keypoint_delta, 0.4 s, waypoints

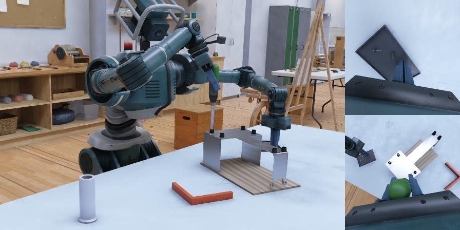R 153 182 1405, 47 88 -4, -9 0 -100, 32. L 429 450 1654, 0 100 0, 71 0 -71, 2. Base. Camera 465, 0 20 98, 100 -2 0

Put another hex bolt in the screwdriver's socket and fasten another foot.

R500505500497500468503500532 L502482500491500497497500491 B500500500
